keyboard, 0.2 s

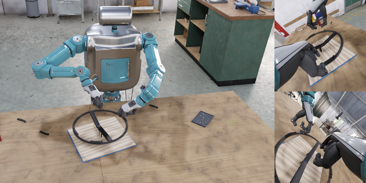R -175 919 1308, 14 97 -22, 54 -26 -80, 11, tips 18 29 106, 17 65 107, 7 44 74. L -16 969 1311, -13 96 26, 91 1 41, 17, tips 17 -25 106, 17 -69 108, 7 -43 74. Base. Camera 1093, 3 52 85, 100 -5 0

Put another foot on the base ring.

R> x1 L> d2 r2 s2
